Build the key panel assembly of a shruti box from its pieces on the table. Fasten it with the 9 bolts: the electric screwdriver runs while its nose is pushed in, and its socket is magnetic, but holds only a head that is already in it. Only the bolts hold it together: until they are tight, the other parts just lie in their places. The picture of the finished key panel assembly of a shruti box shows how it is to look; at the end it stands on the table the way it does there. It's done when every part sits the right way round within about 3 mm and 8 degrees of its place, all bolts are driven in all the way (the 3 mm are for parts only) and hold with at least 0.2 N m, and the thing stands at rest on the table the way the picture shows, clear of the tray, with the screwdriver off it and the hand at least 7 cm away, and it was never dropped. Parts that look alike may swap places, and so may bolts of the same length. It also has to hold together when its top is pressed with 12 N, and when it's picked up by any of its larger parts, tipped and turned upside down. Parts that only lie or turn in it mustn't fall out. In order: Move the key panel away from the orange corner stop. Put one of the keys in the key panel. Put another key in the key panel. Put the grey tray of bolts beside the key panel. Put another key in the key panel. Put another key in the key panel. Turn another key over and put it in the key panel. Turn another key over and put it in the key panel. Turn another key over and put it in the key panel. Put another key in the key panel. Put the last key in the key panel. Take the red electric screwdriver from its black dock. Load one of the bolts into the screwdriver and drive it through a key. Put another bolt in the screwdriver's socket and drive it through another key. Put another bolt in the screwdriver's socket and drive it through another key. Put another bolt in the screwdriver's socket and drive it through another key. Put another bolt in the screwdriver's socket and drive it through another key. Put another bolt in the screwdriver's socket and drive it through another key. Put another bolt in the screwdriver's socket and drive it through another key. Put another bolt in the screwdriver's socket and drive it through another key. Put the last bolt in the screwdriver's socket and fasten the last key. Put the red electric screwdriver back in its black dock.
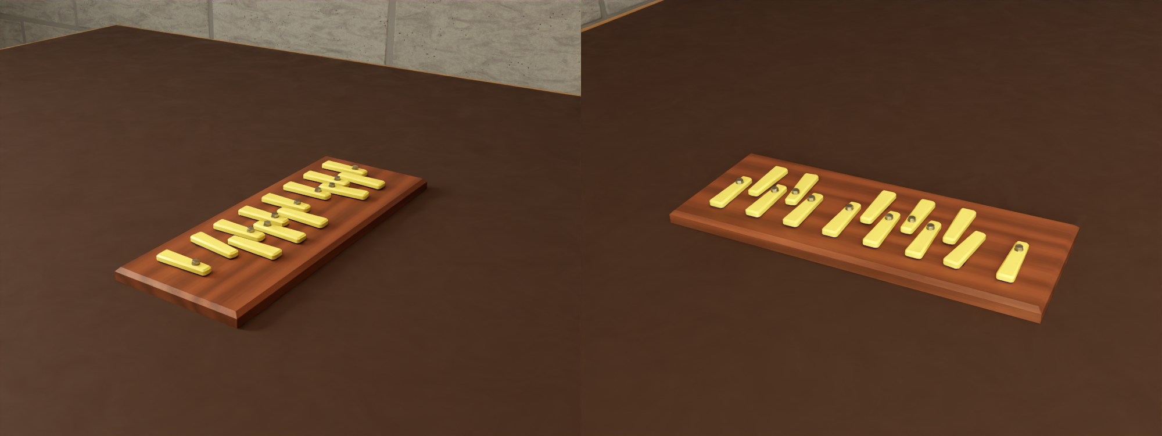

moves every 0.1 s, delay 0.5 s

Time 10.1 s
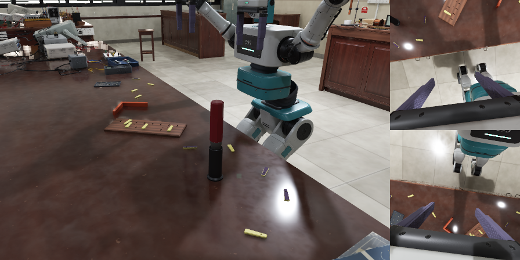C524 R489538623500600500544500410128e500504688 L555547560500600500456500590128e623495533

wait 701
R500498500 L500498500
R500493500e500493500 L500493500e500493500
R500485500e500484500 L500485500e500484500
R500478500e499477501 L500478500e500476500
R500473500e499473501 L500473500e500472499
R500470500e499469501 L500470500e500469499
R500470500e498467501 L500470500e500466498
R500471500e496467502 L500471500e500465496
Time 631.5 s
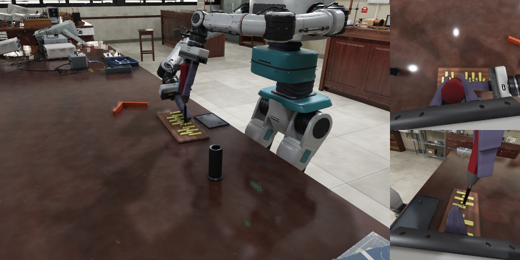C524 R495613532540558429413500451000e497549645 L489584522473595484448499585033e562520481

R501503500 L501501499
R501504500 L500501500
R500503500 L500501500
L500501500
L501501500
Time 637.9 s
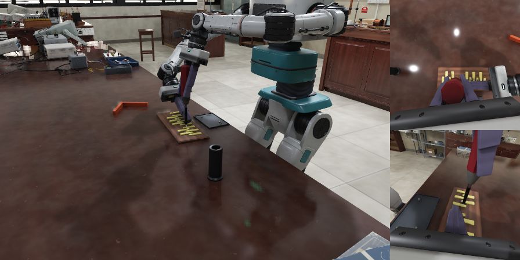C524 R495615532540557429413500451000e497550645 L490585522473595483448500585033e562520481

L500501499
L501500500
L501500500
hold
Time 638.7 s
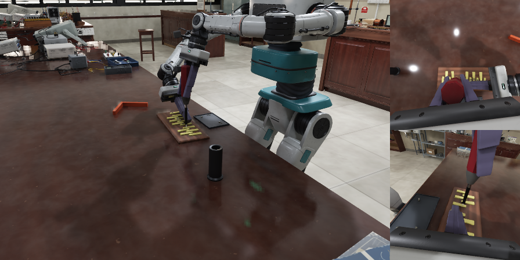C524 R495615532540558429413500451000e497550645 L490586522473595483448500585033e562520481

hold
hold
hold
hold
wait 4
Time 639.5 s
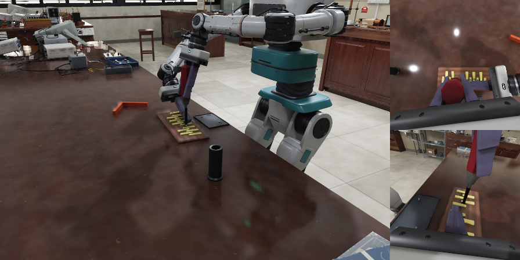C524 R495615532540557429413500451000e497550645 L490586522473595483448500585033e562520481

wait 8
L501500500
L501501500
L501501500
L500501500
L500501500
L500501500
L500501500
L500501501
hold
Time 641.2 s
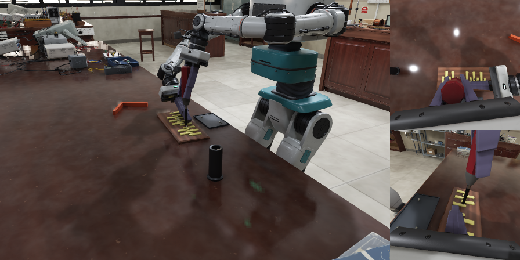C524 R495615532540557429413500451000e497550645 L490586522473595483448500585033e562521481

hold
hold
hold
hold
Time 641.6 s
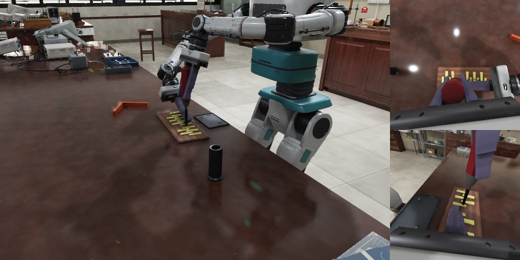C524 R495615532540558429413500451000e497550645 L490587522473595483448500585033e562521481

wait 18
L500501500
L500503500
L500504500
L500505500
hold
L500504500
hold
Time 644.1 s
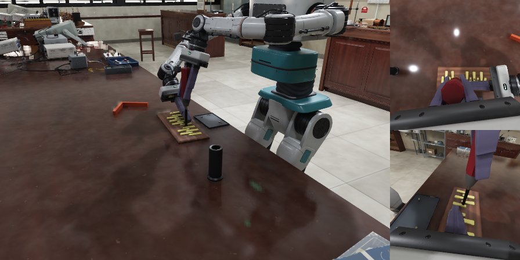C524 R495615532540558429413500451000e497550645 L490587522473595483448500585033e562521481

L500504500
hold
hold
hold
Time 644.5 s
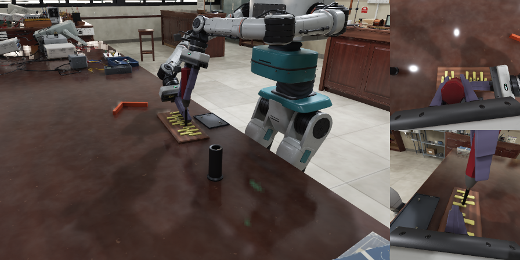C524 R495615532540558429413500451000e497550645 L490588522473595483448500585033e562522481

L500504499
hold
hold
L500504500
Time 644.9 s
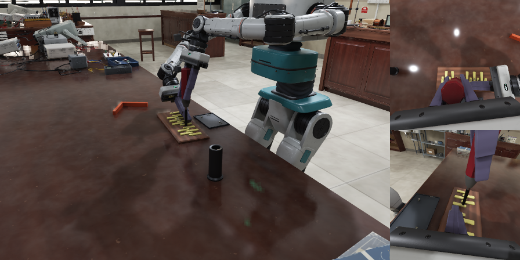C524 R495615532540558429413500451000e497550645 L490588522473595483448500585033e562522481

hold
hold
L500504500
hold
